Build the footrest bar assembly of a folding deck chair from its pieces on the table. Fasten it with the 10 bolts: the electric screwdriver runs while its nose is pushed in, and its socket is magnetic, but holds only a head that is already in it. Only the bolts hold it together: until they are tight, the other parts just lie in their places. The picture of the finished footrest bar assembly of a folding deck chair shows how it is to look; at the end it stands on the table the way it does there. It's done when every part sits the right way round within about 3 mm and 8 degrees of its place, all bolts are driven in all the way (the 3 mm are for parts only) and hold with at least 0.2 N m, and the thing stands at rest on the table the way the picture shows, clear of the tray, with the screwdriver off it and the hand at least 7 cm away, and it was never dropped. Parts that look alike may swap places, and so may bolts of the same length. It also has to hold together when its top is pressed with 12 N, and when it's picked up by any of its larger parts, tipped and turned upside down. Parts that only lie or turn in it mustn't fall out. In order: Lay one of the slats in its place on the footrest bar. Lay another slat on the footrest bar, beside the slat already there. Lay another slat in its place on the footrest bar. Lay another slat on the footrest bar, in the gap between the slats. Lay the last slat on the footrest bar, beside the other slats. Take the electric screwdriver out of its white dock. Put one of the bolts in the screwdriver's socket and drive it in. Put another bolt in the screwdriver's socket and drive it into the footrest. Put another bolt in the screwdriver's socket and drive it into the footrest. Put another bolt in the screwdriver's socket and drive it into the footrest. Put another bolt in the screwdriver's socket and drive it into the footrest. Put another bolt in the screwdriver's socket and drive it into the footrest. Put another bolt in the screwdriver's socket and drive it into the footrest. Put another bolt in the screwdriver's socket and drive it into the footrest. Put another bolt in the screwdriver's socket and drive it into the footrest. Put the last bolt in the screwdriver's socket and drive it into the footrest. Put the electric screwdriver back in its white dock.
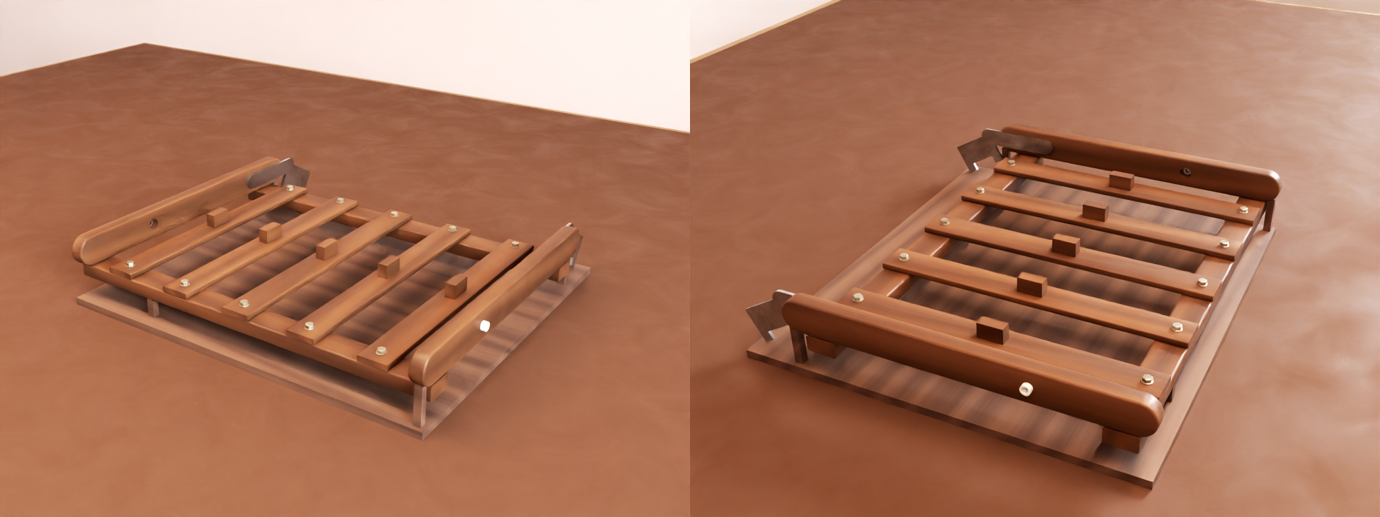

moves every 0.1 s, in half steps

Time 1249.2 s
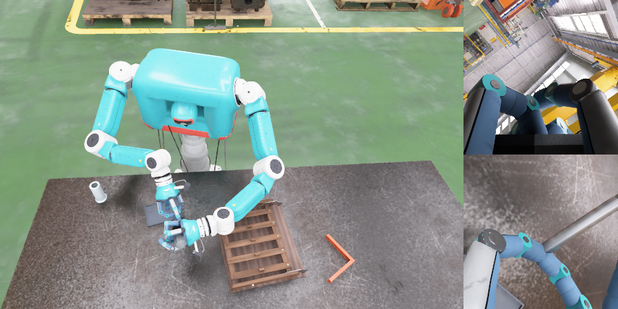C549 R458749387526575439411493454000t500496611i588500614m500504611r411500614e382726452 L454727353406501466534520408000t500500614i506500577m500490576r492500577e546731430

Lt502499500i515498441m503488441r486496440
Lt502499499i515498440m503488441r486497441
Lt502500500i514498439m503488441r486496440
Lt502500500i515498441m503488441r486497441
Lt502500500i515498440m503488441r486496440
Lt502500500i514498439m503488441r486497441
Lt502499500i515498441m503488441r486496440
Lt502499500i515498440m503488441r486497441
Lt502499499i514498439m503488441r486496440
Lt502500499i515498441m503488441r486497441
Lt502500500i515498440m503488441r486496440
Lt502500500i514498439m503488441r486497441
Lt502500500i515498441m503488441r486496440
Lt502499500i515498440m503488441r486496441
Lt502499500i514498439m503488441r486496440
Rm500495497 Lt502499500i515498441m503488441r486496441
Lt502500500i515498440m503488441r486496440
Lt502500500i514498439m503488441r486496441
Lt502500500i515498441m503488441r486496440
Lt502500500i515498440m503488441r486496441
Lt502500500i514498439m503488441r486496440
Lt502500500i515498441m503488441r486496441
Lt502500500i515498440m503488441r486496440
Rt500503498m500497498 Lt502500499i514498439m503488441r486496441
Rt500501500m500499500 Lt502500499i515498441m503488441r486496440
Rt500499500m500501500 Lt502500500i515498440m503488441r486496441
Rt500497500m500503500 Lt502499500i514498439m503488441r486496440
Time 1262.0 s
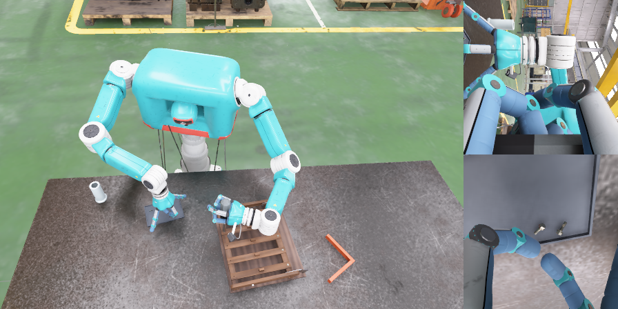C549 R450771402514598490580482443006t500490612i594500610m500510612r408500612e382711447 L490729386403499524483431430000t500499614i506500577m500490576r492500576e565737442

Lt502500499i514498439m504488441r486496440
Lt502500499i515498441m504488441r486496441
Lt502500500i515498440m504488441r486496440
Lt502500500i514498439m504488441r486496441
L500496503t502500500i515498441m504488441r486496440
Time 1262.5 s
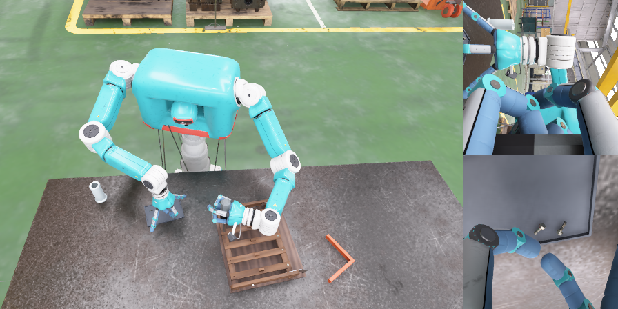C549 R450771402514598490580482443006t500490612i594500610m500510612r408500612e382711447 L490729386403499524483431430000t500500613i506500577m500490576r492500576e565737442

Lt502500500i515498440m504488441r486496441
Lt502500500i514498439m504488441r486496440
Lt502499500i515498441m504488441r486496441
Lt502499500i515498440m504488441r486496440
Lt502499500i514498439m504488441r486496441
Lt502500500i515498441m504488441r486496440
Lt502500500i515498440m504488441r486496441
Lt502500500i514498439m504488441r486496440
Lt502500500i515498441m504488441r486496441
Lt502500500i515498440m504488441r486496440
Lt502500500i514498439m504488441r486496441
Lt502500500i515498441m504488441r486496440
Lt502500499i515498440m504488441r486496441
Lt502500499i514498439m504488441r486496440
Lt502500500i515498441m504488441r486496441
Lt502499500i515498440m504488441r486496440
Lt502499500i514498439m504488441r486496441
Lt502499499i515498441m504488441r486496440
Lt502499500i515498440m504488441r486496441
Lt502499500i514498439m504488441r486496440
Lt502500500i515498441m504488441r486496441
Lt502500500i515498440m504488441r486496440
Lt502500500i514498439m504488441r486496441
L502496503t502500500i515498441m504488441r486496440
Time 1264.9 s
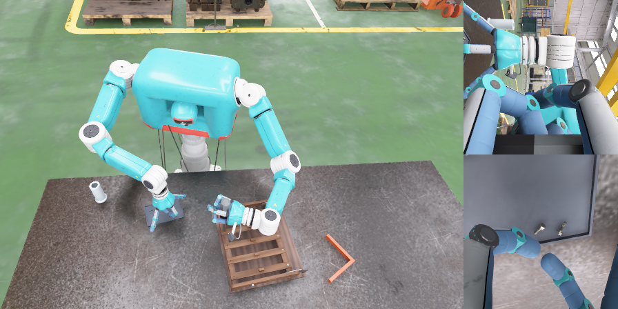C549 R450771402514598490580482443006t500490612i594500610m500510612r408500612e382711447 L490729386403499524483431430000t500500613i506500577m500490576r492500576e565737442

Lt502500500i515498440m504488441r486496441
L501496504t502500500i514498439m504488441r486496440
L497498502t502500500i515498441m504488441r486496441
L496498501t502500500i515498440m504488441r486496440
